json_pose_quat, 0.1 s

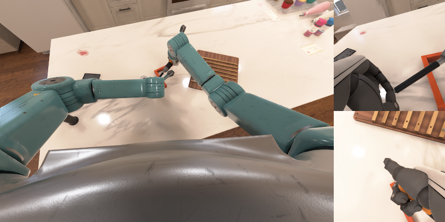R 674 -43 65, 72 51 -47, -16 -54 -83, 0, tips 67 94 79, 22 39 66, 5 35 57. L 482 52 46, 26 -22 -94, -62 -78 1, 0, tips 18 -39 106, 19 -51 108, 7 -45 63. Base. Head -4 68. Camera 136 -4 549, 37 -3 -93, -7 -100 0
{"right": {"position": [0.674, -0.043, 0.065], "rotation": [0.407, -0.819, 0.255, -0.314], "gripper": 0.000, "thumb": [0.067, 0.094, 0.079], "index": [0.022, 0.039, 0.066], "middle": [0.005, 0.035, 0.057]}, "left": {"position": [0.482, 0.052, 0.046], "rotation": [0.063, 0.930, -0.325, 0.160], "gripper": 0.000, "thumb": [0.018, -0.039, 0.106], "index": [0.019, -0.051, 0.108], "middle": [0.007, -0.045, 0.063]}, "base": [0.000, 0.000, 0.000], "head": [-0.068, 1.186]}

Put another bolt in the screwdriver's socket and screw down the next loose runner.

{"right": {"position": [0.674, -0.044, 0.065], "rotation": [0.406, -0.820, 0.257, -0.312], "thumb": [0.063, 0.096, 0.079], "index": [0.022, 0.041, 0.061], "middle": [0.005, 0.039, 0.055]}, "left": {"position": [0.482, 0.050, 0.047], "rotation": [0.079, 0.931, -0.322, 0.151], "thumb": [0.019, -0.045, 0.102], "index": [0.020, -0.045, 0.104]}}
